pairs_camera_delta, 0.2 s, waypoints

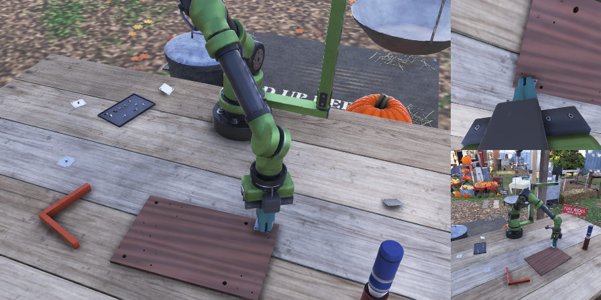R 83 153 915, 1 77 63, -99 10 -11, 4. Camera 1502, -1 -77 -64

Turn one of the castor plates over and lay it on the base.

position x=+0 y=+7 z=+6 rotation rx=+0.0 ry=+0.6 rz=+0.5 grip=-3
